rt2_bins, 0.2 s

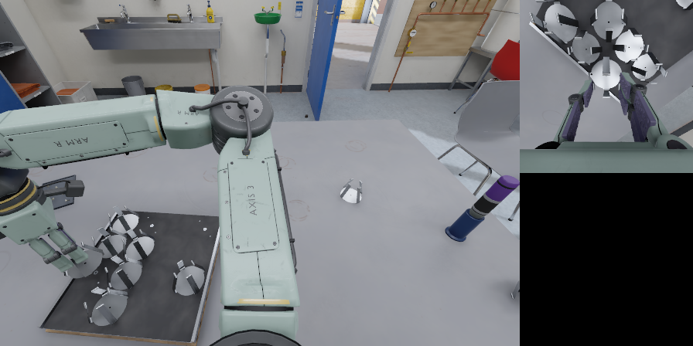R 490 366 135, 0 0 -100, -79 -61 0, 43. Base. Camera 239 -4 550, 74 -3 -67, -4 -100 0

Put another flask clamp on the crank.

0 128 128 111 128 128 128 176 128 128 128
